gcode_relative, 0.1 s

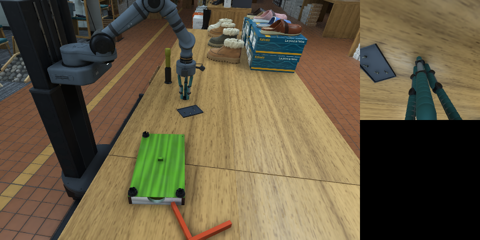R 581 107 18, 0 0 -100, -87 50 0, 23. Base. Camera 695 -981 610, -11 82 -57, 99 14 2

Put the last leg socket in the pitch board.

G91 G1 X0.0 Y0.0 Z3.0 A0.0 B0.0 C0.0 S0.2
